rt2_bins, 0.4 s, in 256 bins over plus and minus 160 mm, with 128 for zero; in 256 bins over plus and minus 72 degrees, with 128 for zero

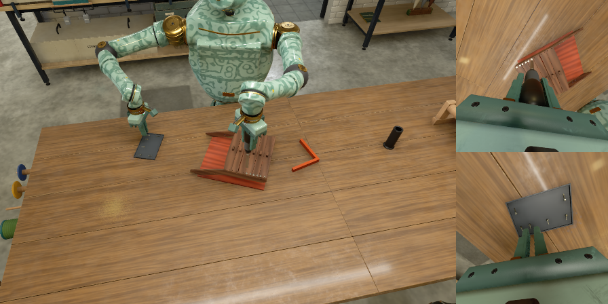R 453 -340 63, 3 5 -100, 100 -8 3, 10. L 643 119 257, 0 0 -100, -76 -65 0, 34. Base. Camera 1370 120 1068, -64 -6 -77, -10 99 0

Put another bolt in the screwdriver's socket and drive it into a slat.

0 125 118 121 124 130 130 232 128 128 128 128 128 128 255 128 128 128
